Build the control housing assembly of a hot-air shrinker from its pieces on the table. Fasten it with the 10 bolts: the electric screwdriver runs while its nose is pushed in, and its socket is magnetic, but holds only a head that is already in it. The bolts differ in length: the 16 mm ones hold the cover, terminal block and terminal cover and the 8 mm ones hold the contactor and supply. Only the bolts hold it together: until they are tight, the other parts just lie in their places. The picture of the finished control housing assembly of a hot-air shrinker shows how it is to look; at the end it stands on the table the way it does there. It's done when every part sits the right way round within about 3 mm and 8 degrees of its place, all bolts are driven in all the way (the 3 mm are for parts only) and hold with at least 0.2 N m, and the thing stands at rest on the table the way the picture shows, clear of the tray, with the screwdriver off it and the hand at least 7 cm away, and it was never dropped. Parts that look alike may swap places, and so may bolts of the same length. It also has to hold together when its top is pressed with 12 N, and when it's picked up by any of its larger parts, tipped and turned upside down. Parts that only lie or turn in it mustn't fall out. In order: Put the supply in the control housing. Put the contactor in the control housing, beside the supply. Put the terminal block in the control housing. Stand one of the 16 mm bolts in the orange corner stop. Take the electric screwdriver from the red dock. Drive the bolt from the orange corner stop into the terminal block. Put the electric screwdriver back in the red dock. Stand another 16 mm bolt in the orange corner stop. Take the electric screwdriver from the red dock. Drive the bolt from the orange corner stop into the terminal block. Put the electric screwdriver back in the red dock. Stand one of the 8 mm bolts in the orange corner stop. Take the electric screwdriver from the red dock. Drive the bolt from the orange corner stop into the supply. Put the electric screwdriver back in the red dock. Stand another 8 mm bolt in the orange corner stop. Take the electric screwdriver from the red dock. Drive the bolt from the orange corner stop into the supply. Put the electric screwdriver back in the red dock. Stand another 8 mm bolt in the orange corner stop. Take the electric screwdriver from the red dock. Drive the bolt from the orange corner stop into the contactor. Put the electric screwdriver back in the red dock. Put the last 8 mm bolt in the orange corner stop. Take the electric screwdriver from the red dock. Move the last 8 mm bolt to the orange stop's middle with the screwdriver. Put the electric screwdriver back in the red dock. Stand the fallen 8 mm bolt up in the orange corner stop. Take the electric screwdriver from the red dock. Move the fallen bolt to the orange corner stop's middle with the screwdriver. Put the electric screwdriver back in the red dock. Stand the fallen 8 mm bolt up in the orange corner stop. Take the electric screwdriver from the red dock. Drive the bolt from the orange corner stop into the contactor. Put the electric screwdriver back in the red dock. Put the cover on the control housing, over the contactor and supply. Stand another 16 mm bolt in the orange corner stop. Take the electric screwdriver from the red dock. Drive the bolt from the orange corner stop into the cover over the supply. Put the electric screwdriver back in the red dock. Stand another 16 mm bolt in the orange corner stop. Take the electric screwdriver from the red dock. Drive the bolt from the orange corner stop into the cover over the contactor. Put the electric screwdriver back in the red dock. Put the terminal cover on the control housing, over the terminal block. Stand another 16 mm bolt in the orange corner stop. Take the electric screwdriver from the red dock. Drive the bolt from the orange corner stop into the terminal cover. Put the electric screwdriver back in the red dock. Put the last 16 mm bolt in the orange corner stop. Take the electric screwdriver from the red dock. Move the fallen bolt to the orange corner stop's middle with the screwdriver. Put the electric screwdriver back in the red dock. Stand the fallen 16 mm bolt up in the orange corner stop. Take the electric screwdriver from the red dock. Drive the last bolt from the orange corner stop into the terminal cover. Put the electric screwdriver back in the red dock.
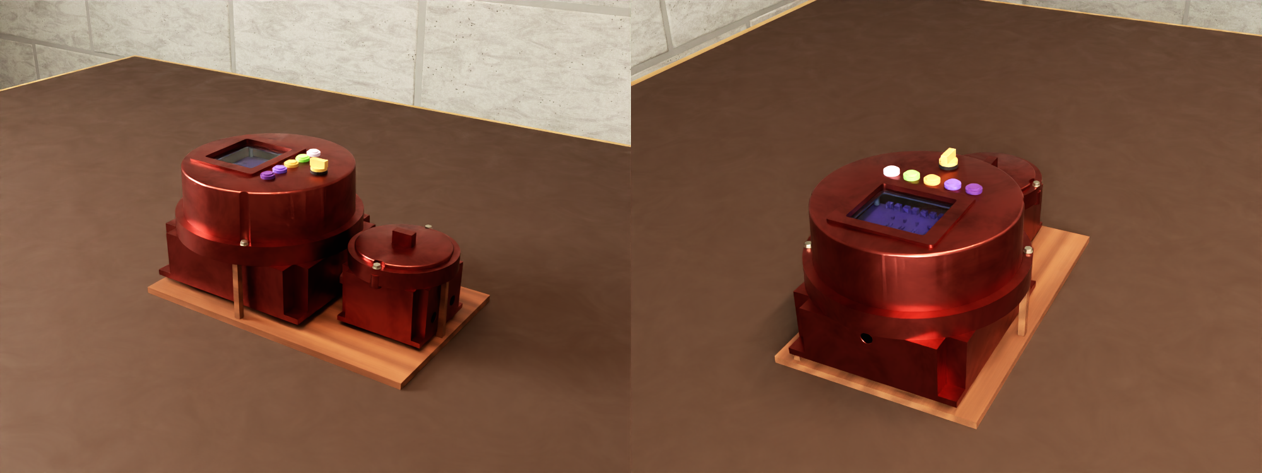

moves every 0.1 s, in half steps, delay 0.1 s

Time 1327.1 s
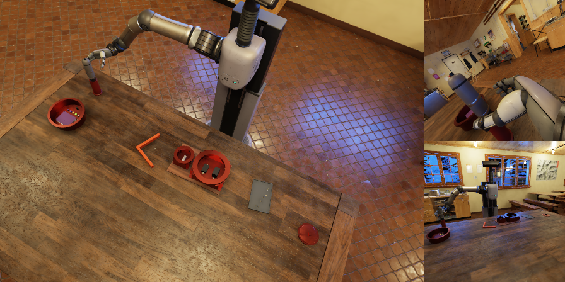C558 R378753507486515402401502515068t512496605i517583606m503572603r490576602e450693521

Rm502481467r502473461
Rr501491471
hold
Rm500499497r500500494
